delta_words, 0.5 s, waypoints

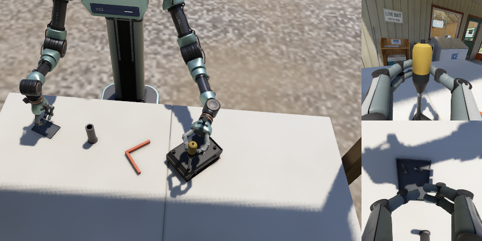R -552 1360 954, 4 100 -2, 31 0 95, 5, tips 0 -12 130, 12 10 130, -12 10 131. L 133 1171 708, -38 -2 -92, -92 0 38, 30, tips 0 23 144, 12 -24 146, -12 -24 146. Base. Camera 2164, 6 81 59, 100 -7 0

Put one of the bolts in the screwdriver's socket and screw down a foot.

R right 0 close 1t500500500i500500500m500500500 L down 7 tipaway 0 close 15t500476489i500518494m500518494 B500500500
